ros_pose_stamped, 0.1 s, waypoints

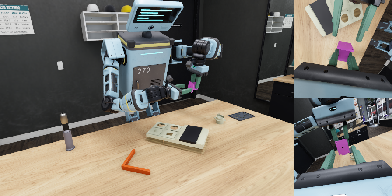R 482 18 1042, 0 100 1, 99 0 -17, 52. L 483 75 1048, -18 -1 -98, -98 0 18, 26. Base. Camera 1205 -585 1294, -85 42 -31, 46 89 -5
right_pose: {position: {x: 0.4824, y: 0.0182, z: 1.0421}, orientation: {x: -0.540, y: -0.454, z: -0.456, w: 0.543}}
right_gripper: {position: 0.0516}
left_pose: {position: {x: 0.4828, y: 0.0752, z: 1.0477}, orientation: {x: 0.704, y: -0.705, z: -0.059, w: 0.065}}
left_gripper: {position: 0.0257}
base: {forward: 0.0000, left: 0.0000, turn_left: 0.000}

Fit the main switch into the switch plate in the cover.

right_pose: {position: {x: 0.4823, y: 0.0285, z: 1.0422}, orientation: {x: -0.539, y: -0.454, z: -0.456, w: 0.543}}
left_pose: {position: {x: 0.4828, y: 0.0761, z: 1.0477}, orientation: {x: 0.704, y: -0.705, z: -0.059, w: 0.066}}
left_gripper: {position: 0.0128}
base: {forward: -0.0001, left: 0.0003, turn_left: 0.000}
